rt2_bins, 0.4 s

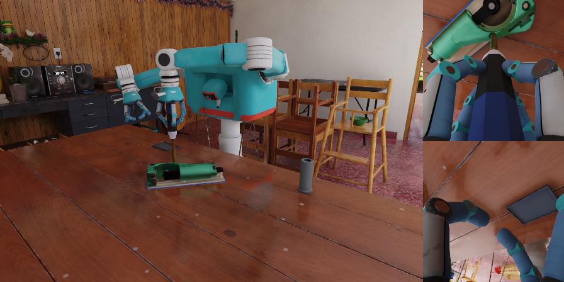R 413 -208 919, -1 29 -96, -100 -1 1, 16, tips 0 -15 111, 92 0 112, 0 15 111, -97 0 108. L 493 127 973, 0 -1 -100, 86 -51 0, 24, tips 0 21 122, 19 0 123, 0 -17 122, -19 0 123. Base. Camera 1146 901 1216, -71 -64 -30, -67 75 -2

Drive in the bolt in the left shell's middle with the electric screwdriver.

0 128 128 128 128 128 128 223 128 128 128 128 128 128 128 128 128 128 128 128 128 129 120 128 128 128 235 129 128 128 128 128 128 128 128 128 128 128 128 128 128 128
